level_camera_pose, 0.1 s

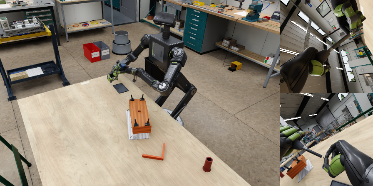R -199 986 1643, 49 17 -86, -83 -22 -51, 0, tips 18 39 106, 19 52 108, 7 44 66, -10 42 59, -21 41 53. L -194 861 1580, -80 -7 -60, 56 31 -77, 0, tips 16 -43 124, 17 -52 123, 6 -42 77, -10 -39 74, -22 -37 71. Base. Camera 1103, 1 56 83, 100 -2 0
R450747661549517414417478449000t500500500i500500500m500500500r500500500l500500500 L452715645420493440556531423000t500500500i500500500m500500500r500500500l500500500 B500500500

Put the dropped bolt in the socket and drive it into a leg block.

R451746661t500502498i501496497m500499503r500499502l500500502 L452715645420494440556531423000t503486494i502511495m500500495r500498492l502498488
